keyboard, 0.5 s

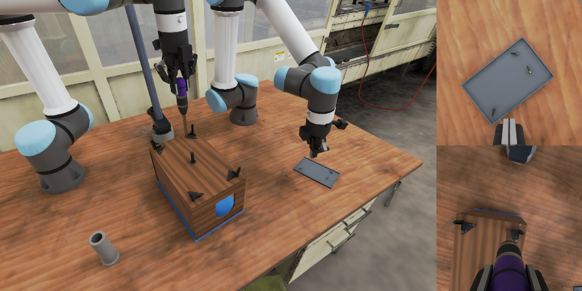R -118 276 622, 0 100 1, 71 -1 70, 34. L 328 515 584, 16 99 5, 18 2 -98, 0. Camera 1394, -1 64 77, 100 2 0

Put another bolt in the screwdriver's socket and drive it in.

R> x10 L> z3
